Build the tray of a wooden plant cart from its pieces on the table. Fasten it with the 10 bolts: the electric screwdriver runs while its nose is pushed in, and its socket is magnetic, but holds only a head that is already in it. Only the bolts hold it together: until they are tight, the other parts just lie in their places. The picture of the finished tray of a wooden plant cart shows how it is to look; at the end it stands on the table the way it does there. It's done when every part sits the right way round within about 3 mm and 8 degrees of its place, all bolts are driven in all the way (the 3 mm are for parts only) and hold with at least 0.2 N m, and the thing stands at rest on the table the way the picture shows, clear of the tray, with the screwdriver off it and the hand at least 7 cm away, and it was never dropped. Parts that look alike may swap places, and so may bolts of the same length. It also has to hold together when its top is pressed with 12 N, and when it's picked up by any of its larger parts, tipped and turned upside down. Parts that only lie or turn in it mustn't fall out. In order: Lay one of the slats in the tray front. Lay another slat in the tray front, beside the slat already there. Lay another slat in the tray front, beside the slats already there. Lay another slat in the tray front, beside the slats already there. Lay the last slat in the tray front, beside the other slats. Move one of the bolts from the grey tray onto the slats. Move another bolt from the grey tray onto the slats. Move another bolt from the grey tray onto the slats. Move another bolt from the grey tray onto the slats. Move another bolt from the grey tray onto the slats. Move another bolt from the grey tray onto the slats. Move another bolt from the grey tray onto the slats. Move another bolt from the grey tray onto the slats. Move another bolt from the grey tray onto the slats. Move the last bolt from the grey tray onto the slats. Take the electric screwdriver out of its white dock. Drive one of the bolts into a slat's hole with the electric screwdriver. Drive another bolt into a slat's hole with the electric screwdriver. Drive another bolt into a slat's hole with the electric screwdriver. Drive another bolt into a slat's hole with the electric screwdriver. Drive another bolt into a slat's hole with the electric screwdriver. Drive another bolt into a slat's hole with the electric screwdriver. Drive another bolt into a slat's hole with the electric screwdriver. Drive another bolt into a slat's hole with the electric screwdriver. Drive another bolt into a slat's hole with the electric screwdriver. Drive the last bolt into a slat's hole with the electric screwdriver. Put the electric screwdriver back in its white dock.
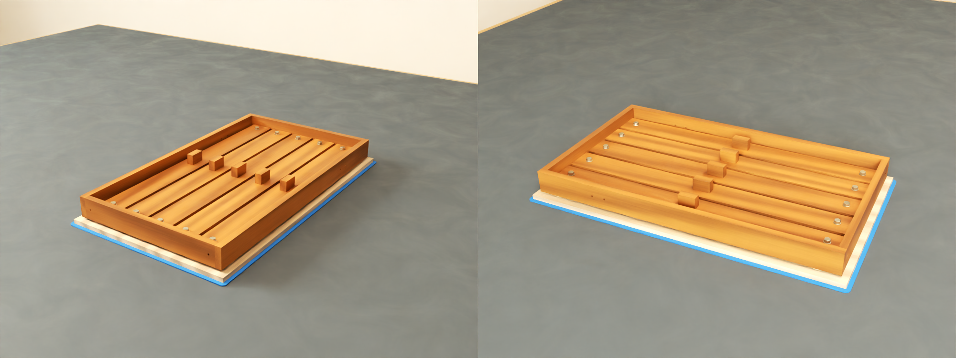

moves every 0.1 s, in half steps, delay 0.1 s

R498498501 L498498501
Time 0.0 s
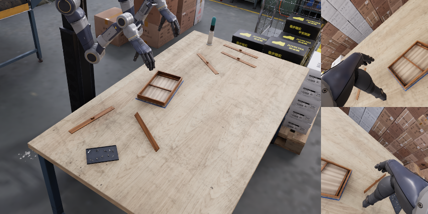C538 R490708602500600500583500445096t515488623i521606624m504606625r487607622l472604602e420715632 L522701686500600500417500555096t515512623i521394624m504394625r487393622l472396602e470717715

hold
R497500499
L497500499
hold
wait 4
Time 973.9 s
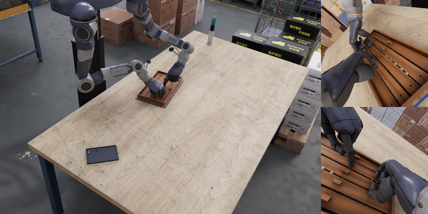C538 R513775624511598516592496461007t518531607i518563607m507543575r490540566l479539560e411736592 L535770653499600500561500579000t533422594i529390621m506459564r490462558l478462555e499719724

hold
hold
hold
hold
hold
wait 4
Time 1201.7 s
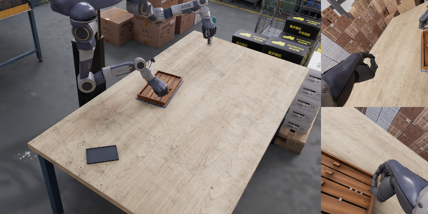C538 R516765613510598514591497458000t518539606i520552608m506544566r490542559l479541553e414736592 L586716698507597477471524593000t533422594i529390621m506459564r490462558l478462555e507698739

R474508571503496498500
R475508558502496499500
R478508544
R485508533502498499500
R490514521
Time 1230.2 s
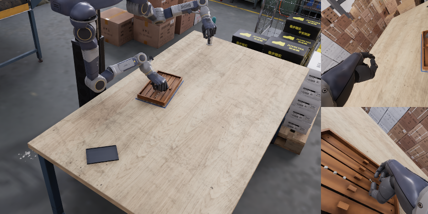C538 R516773631512599495591487461005t517532607i518562608m506544574r490540566l479539560e427736592 L586716698507597477471524593000t533422594i529390621m506459564r491462558l478462555e507698739

R502502499
R502500499
R501498497
R501498497
hold
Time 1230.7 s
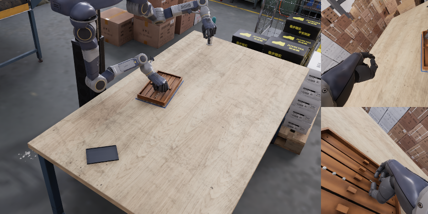C538 R517774631511599495591487461005t517532607i518562608m506544574r490540566l479539560e427736592 L586716698507597477471524593000t533422594i529390621m506459564r491462558l478462555e507698739

R499500498
R500500500
R502500499
hold
R501500497
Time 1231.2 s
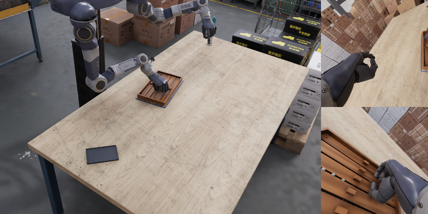C538 R518774631512599495591487461005t517532606i518562608m506544574r490540566l479539560e428736592 L586716698507597477471524593000t533422594i529390621m506459564r491462558l478462555e507698739

hold
hold
R497498499
R496498500
R492496503
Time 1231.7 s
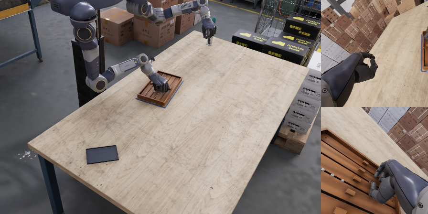C538 R518774631511599495591487461005t517532606i518562608m506544574r490540566l479539560e428736592 L586716698507597477471524593000t533422594i529390621m506459564r491462558l478462555e507698739

R490494504
R488494503
R486494504
R488494503
hold
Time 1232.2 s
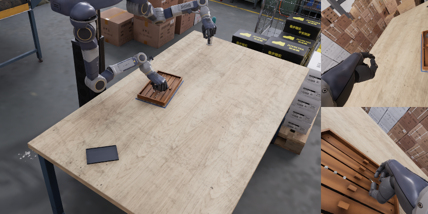C538 R516773632512599495591487461005t517532607i518562608m506544574r490540566l479539560e427736592 L586716698507597477471524593000t533422594i529390621m506459564r491462558l478462555e507698739

hold
R498498501
hold
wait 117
R499502498
R502506496
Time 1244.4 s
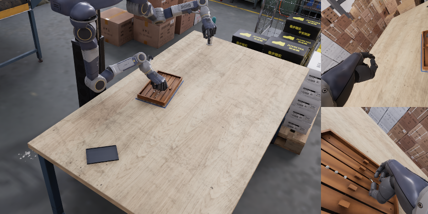C538 R516773632511599495591487461005t517532607i518562608m506544574r490540566l479539560e426736592 L586716698507597477471524593000t533422594i529390621m506459564r491462558l478462555e507698739

R504508495
R505506497
R505504497
hold
R501500497
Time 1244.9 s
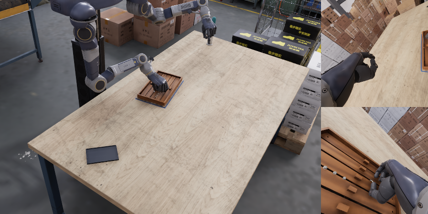C538 R517774631511599495591487461005t517532607i518562608m506544574r490540566l479539560e427736592 L586716698507597477471524593000t533422594i529390621m506459564r491462558l478462555e507698739

R501498497
R502498499
hold
R499500498
R499500498
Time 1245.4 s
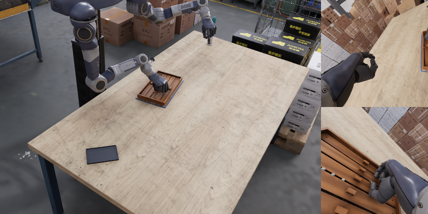C538 R518774631511599495591487461005t517532607i518562608m506544574r490540566l479539560e428736592 L586716698507597477471524593000t533422594i529390621m506459564r491462558l478462555e507698739

hold
R501498497
hold
R502498499
R500500500
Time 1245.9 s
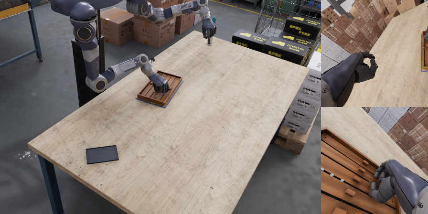C538 R518774630511599495591487461005t517532607i518562608m506544574r490540566l479539560e428736592 L586716698507597477471524593000t533422594i529390621m506459564r490462558l478462555e507698739

hold
hold
hold
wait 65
R497494499
R497486499
